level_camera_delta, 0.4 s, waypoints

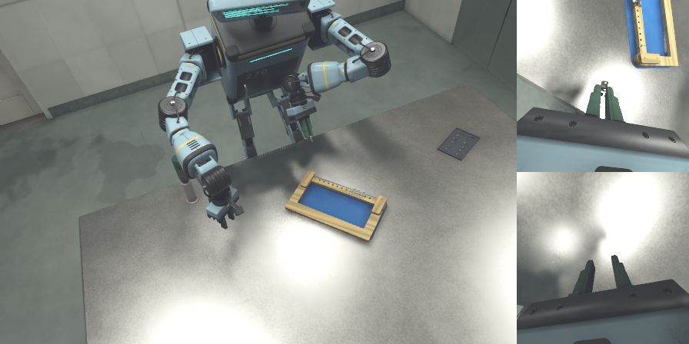R -239 1112 768, -2 100 -1, -54 -2 -84, 31. L 60 1125 1162, 21 81 -55, -73 -25 -64, 9. Base. Camera 1197, -9 75 66, 99 12 0

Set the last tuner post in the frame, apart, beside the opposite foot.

R500500500 L500500500500500500491 B497458500
